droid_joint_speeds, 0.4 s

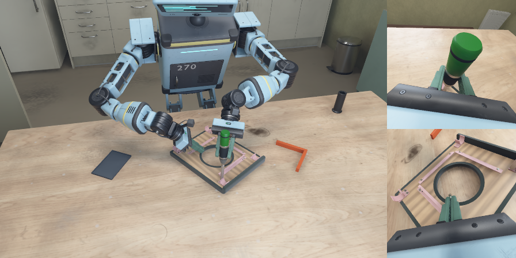R joints 86 40 -67 98 92 -55 139, 531 -67 40, 7 72 -69, 100 -9 1, 2. L joints 111 17 -85 82 -143 50 -124, 709 -24 160, 75 -36 -55, -43 -90 1, 31. Torso joints 355. Base. Camera 1480 -264 876, -79 14 -60, 18 98 -1

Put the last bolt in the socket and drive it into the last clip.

[-0.03, -0.02, -0.01, -0.03, -0.01, 0.02, -0.03, 1.00, 0.00, 0.00, 0.00, -0.01, 0.00, 0.00, 0.00, 1.00, 0.000, 0.000, 0.000, 0.000]
